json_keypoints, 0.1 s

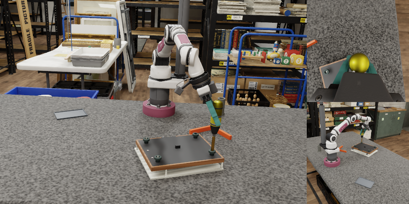R 536 214 185, 4 45 -89, 100 -7 0, 36. Camera 1596 27 608, -94 -3 -33, -5 100 4
{"arm": {"points": [531.4, 159.4, 292.1, 507.6, 215.5, 185.0, 563.8, 211.5, 185.2]}}

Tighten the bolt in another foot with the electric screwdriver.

{"arm": {"points": [531.5, 159.7, 290.6, 526.0, 214.3, 183.5, 546.4, 212.9, 183.6]}}
